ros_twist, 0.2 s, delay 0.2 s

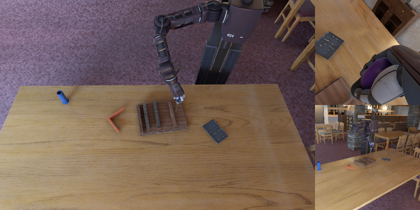R 514 -257 251, -11 11 -99, 74 68 -1, 21, tips 13 23 104, 20 55 105, 5 58 104, -8 36 47, -18 35 43. Base. Camera 1159 -260 1180, -52 -10 -85, -22 98 2

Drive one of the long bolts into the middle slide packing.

twist: {linear: {x: -0.064, y: -0.208, z: -0.004}, angular: {x: -0.03, y: -0.01, z: -0.11}}
gripper: {position: 0.006}
thumb: {thumb_x: 0.000, thumb_y: 0.000, thumb_z: 0.000}
index: {index_x: 0.000, index_y: 0.000, index_z: 0.000}
middle: {middle_x: 0.000, middle_y: 0.000, middle_z: 0.000}
ring: {ring_x: 0.000, ring_y: 0.000, ring_z: 0.000}
little: {little_x: 0.000, little_y: 0.000, little_z: 0.000}
cmd_vel: {linear: {x: 0.000, y: 0.000}, angular: {z: 0.00}}
